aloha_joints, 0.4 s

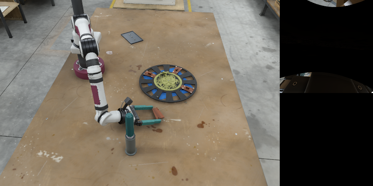R joints 67 77 77 52 89 1, 384 -308 774, 84 43 -32, -46 89 0, 78. Camera 385 -996 1563, -7 72 -69, 100 10 0
[1.162, 1.342, 1.337, 0.905, 1.558, 0.018, 0.98]

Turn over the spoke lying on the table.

[1.160, 1.339, 1.345, 0.915, 1.550, 0.018, 0.90]
